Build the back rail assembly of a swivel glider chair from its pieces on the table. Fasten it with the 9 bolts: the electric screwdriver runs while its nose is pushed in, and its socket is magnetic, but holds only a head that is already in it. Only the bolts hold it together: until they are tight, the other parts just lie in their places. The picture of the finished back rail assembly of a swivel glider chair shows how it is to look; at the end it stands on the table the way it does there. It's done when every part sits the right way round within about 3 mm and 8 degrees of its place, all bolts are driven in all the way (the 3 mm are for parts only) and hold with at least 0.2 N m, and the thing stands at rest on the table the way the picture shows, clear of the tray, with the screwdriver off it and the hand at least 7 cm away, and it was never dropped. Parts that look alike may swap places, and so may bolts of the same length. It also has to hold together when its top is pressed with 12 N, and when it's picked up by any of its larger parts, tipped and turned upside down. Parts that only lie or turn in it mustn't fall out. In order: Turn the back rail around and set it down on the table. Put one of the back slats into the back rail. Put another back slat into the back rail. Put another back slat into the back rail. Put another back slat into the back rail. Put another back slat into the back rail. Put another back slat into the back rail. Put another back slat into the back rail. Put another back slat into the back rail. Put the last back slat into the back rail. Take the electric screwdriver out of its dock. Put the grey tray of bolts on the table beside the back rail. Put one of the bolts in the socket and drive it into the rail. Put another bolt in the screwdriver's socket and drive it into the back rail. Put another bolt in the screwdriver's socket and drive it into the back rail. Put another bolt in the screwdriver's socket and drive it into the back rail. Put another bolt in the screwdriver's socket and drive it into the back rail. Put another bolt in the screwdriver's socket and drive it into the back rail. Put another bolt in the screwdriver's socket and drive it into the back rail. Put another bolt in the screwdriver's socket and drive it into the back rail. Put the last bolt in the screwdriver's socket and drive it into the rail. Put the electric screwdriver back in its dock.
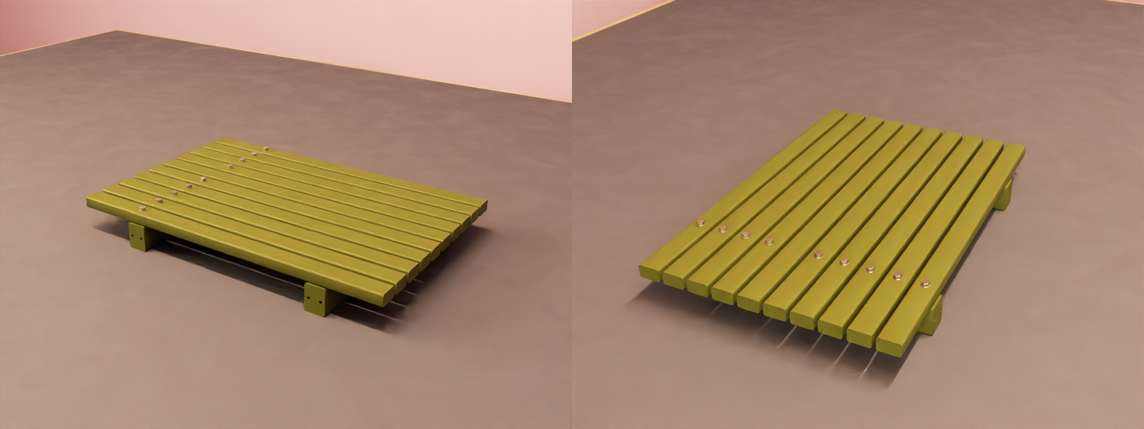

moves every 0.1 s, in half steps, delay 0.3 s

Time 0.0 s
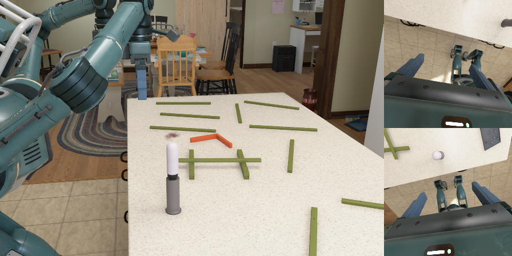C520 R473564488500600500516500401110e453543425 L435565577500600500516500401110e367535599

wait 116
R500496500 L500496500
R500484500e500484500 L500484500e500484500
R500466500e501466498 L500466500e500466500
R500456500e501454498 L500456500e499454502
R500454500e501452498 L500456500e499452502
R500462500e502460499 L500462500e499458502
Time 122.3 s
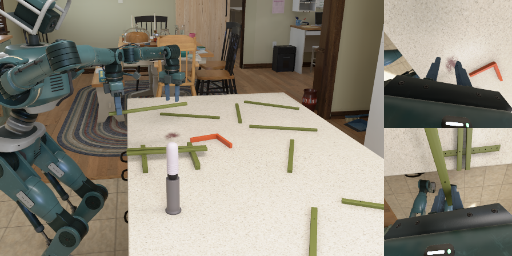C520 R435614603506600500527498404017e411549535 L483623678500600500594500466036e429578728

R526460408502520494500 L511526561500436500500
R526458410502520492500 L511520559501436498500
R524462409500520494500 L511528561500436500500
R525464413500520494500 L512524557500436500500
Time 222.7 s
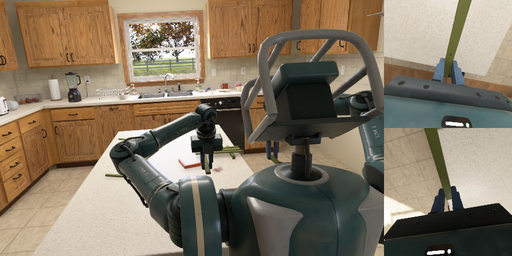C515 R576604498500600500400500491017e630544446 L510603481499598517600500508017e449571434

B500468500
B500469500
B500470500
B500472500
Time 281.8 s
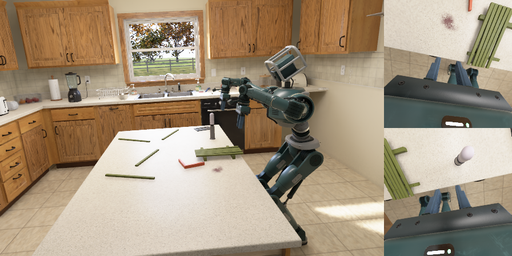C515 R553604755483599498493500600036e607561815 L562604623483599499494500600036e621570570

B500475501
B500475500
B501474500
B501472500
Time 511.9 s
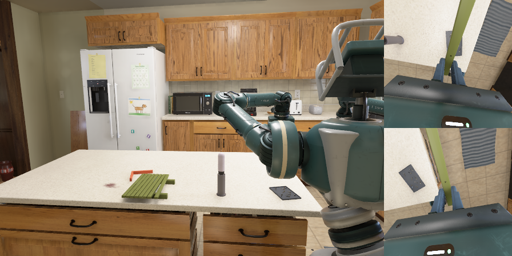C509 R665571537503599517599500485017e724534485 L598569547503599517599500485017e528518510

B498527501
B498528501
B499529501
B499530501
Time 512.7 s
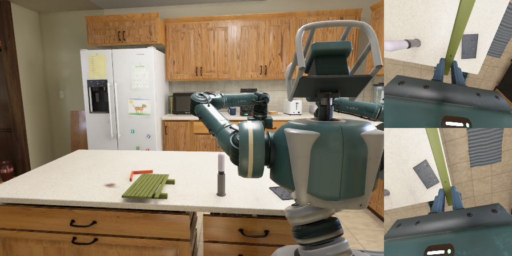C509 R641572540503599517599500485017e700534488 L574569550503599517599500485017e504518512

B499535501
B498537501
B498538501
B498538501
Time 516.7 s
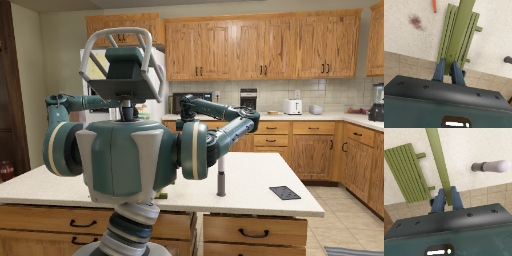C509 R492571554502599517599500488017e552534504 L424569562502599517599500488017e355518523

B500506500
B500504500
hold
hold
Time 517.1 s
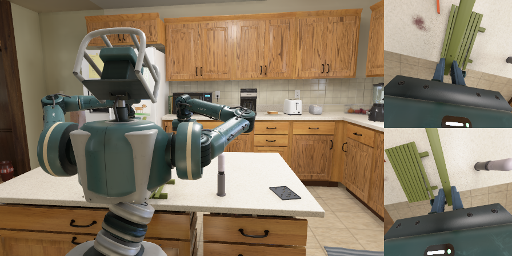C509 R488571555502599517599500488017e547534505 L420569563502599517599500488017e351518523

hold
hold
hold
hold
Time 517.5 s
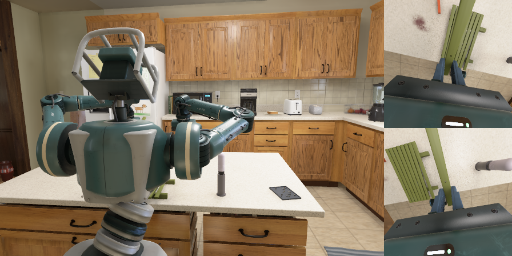C509 R487572555502599517599500488017e546534505 L420569563502599517599500488017e350518523

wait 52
R510500496 L508508496498500500500
R522500491 L518520491496500500500
R539500486 L531534483492498500500
R557498482 L545550474490498500500
R573498475 L555562470486498501500
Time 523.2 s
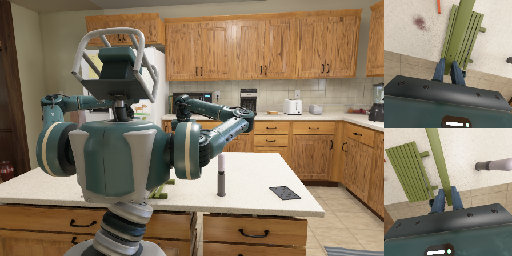C509 R488572554502599517599500488017e547534504 L420570562502599516599500488017e350518523

R581498469 L561566467484498501500
R581500469 L563568467486498501500
R577500473 L563568467486498501500e561526525
R559498479 L563568467484498501500
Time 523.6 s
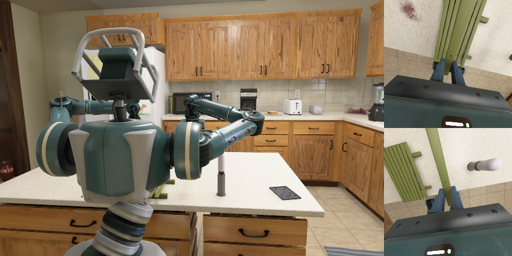C509 R500571550502598517599500489017e556536496 L429580557501600508599499490017e358522528

R538498488 L563564465484498501500
R518500495 L559566465486498501500
R506500498 L559566467486498501500
L553564472486498501500
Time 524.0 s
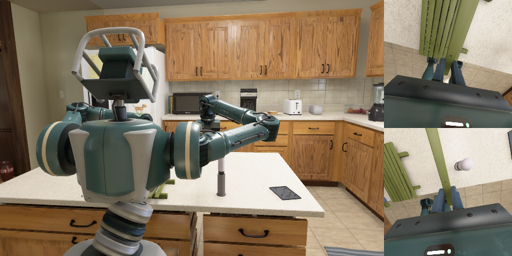C509 R516571544502598517599500488017e565539483 L444595550500600496600499492017e371529534

L545560476488498501500
L531556483494498500500
L518552491498500500500
L508538498
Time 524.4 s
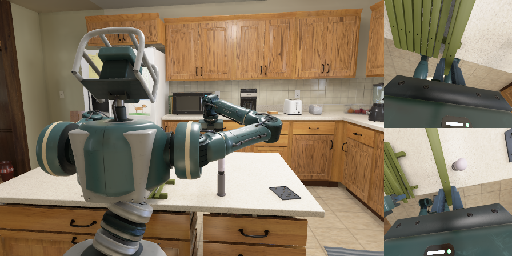C509 R518571544502599517599500488017e566539482 L456610543499599484600500493017e385539537

L502524500
L500510502
L500504502
hold
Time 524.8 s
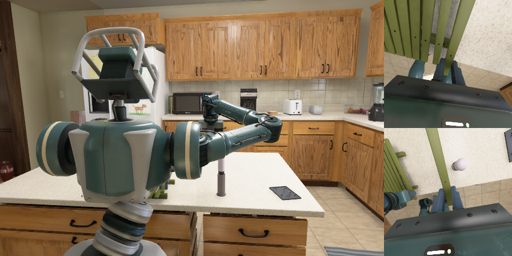C509 R518571544502599517599500488017e566539482 L461621540499598480600500494017e391546537

hold
hold
hold
hold
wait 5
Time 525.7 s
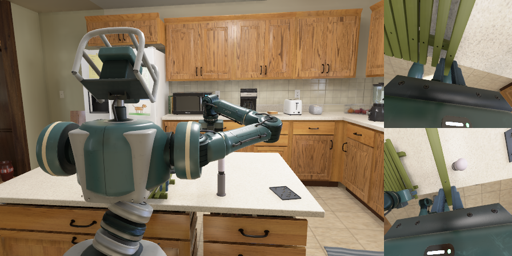C509 R518571544502599517599500488017e566539482 L461623541499598480600500494017e391547537

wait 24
L500502500500498500500
L498506502500496500500
L498510502e504498500
L500512502
L500512502
L500510500
L498510500
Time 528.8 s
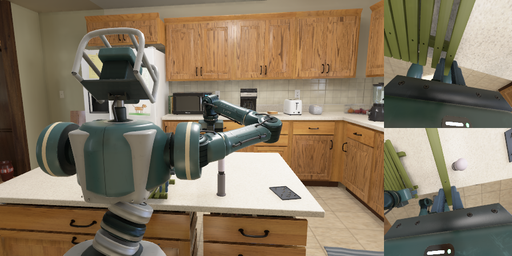C509 R518571544502599517599500488017e566540482 L461625541499598480600500495017e391547537

L498508500498500502500
L496506502
L498504502
L498504500
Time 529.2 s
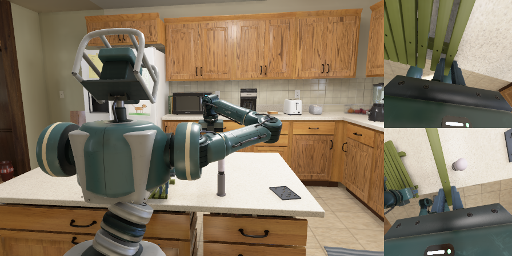C509 R518571544502599517599500488017e565540482 L461627541499598480600500495017e391549537

L500500500500500500500
hold
L500498500498498500500
hold
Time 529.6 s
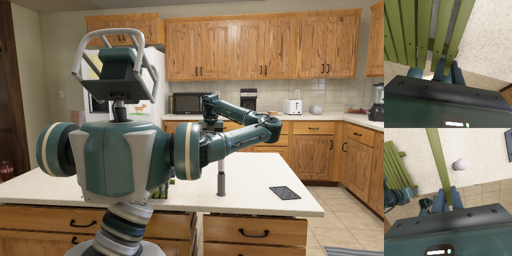C509 R518571544502599517599500488017e565540482 L461628541498598480600501495017e392549537

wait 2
L500500500498500500515
L500500502498498500504
L500500500
L496500500
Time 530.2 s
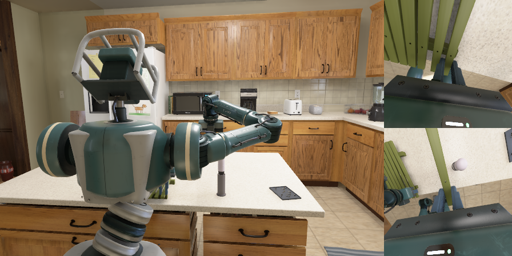C509 R518571544502599517599500488017e565540482 L461627541499598479600500495017e392549537

L494500500
L492500500
L490500500
hold
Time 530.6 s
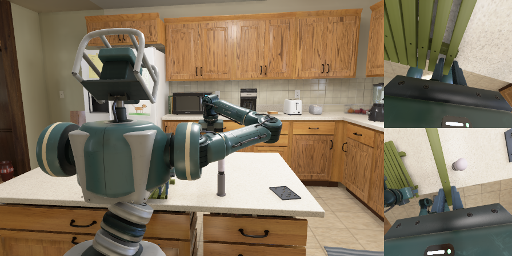C509 R518571544502599517599500488017e565540482 L460627541499598479600500496021e391549537

L496500500
hold
hold
L500490500
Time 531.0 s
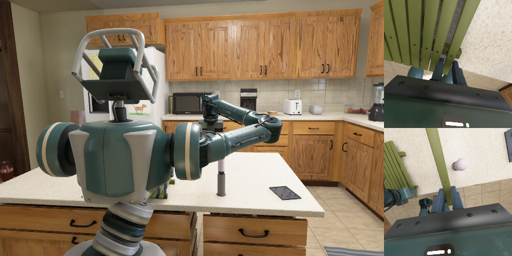C509 R518571544502599517599500488017e565540482 L459627541499598479600500496021e390549538

L500476500500500500515
L500448498
L500416498
L500398500
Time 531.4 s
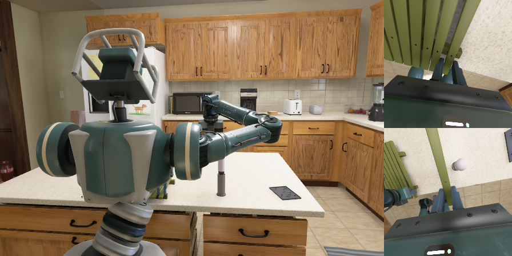C509 R518571544502599517599500488017e565540482 L458626541499598479600501496021e389549538

L502396500
L502428498
L502470500
L500496500
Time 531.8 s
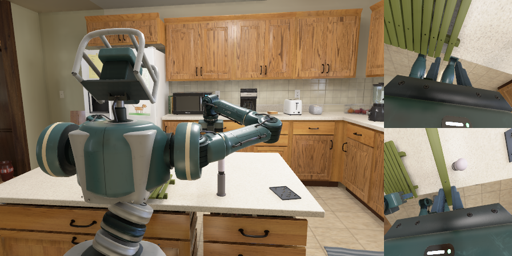C509 R518571544502599517599500488017e565540482 L458610541499598479600500496036e387540537

hold
hold
hold
hold
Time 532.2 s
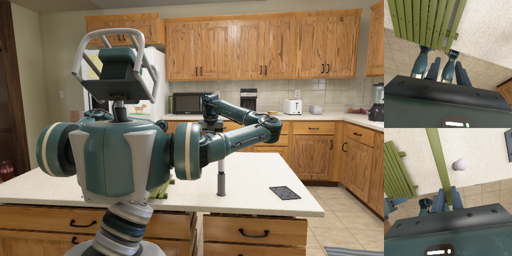C509 R518571544502599517599500488017e565540482 L458600541499598479600500496036e387536537

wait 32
R494504500 L492498502
R484514499500500500500 L480492505502502500500e482486499
R466528499498500500500 L460484508506502500500
R446544498496498500500 L440478511510502500500
R432556497496498500500 L424474513512502497500
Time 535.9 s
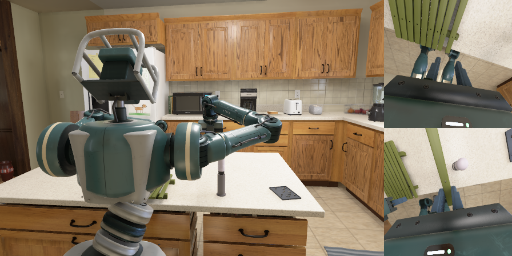C509 R517572544502599517599500488017e565540482 L457600542499598479600500496036e386536537

R426560495496498500500 L417470516512502497500
R424562495496498502500 L413466516514504499500
R424560497496498502500 L411466518514504499500e417476468
R426560495496498502500 L411466516512502499500
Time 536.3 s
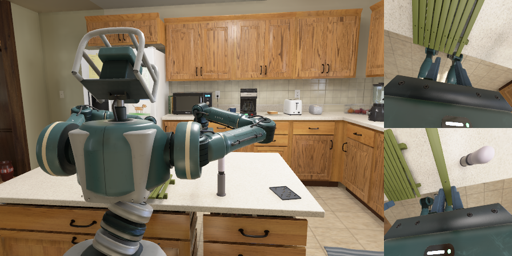C509 R505582543502599514599499489017e562542488 L443595544500599487600499494036e373531535

R426562495496498502500 L409464514512502499500
R426562495496498500500e454520546 L411464514514502499500
R426562495496498500500 L413466516514504501500e426494453
R428562497496498502500 L413464516512504501500
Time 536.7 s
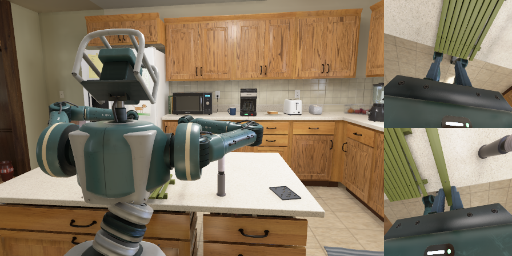C509 R488596542501599510600500491017e554547499 L423587548501600497600499492036e354526528

R436562497496498502500 L413466516512502499500
R452562496 L415470516512502499500
R470554499 L421468515512502499500
R486542499 L437472515510502500500
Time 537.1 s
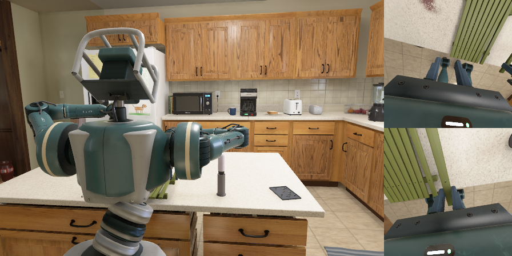C509 R472611541500600506600500492017e543552509 L404579551501600507599500489036e336526517

R496530500 L454480510508502502500
R500516500 L474490507e487498483
R500506500 L490496502
hold
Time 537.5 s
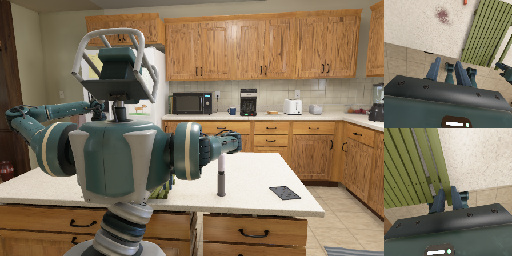C509 R466621540500600506600500492017e536558513 L388573554503599516599499488036e324529506

hold
hold
hold
hold
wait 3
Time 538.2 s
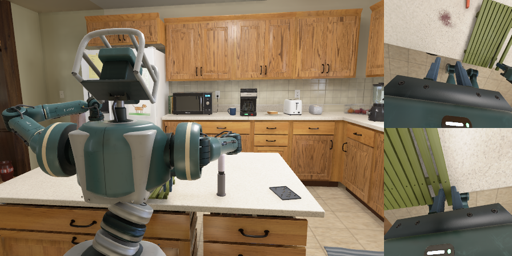C509 R466623540500600506600500492017e536560513 L386572554502599517599500487036e323529504

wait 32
R500502498498500500500
R500504498
R500508498
R500510500
R500512500
R500512500
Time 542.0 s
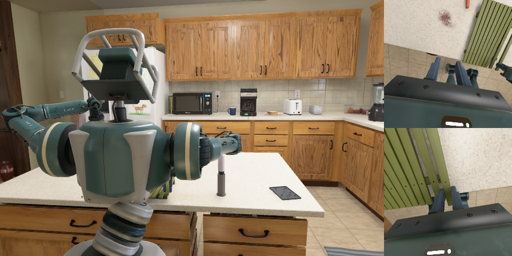C509 R466624540500600505600500492017e536560513 L386572554502599517599500487036e323529504

R498510498
R492506498498500500500
R490504500
R494504500498500500500
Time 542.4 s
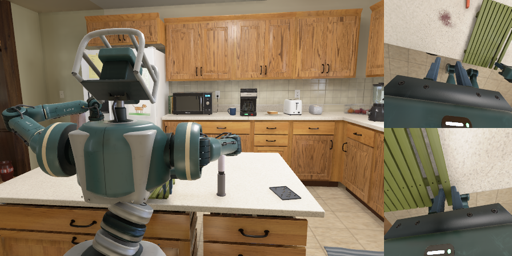C509 R466626540500600505600500492017e536561513 L386572554502599517599500487036e323529504

R498504500
R500504500
R500504500
R500506500498498500500
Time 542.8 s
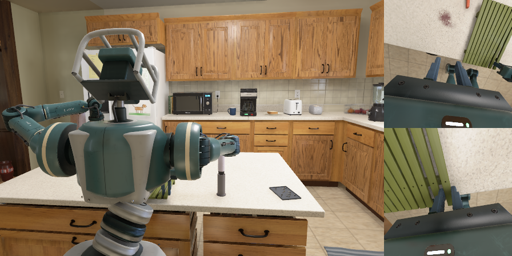C509 R465627540500600504600500492017e534562513 L386572554502599517599500487036e323529504

R500506500
R500506500
R500500500
hold
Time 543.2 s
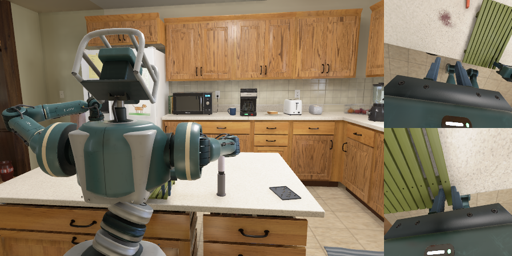C509 R465628540500600504600500492017e534562513 L386572554502599517599500487036e323529504

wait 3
R500500500500500500500
R500500500498498500515
R500500500498498500504
R498500500
R496500500
hold
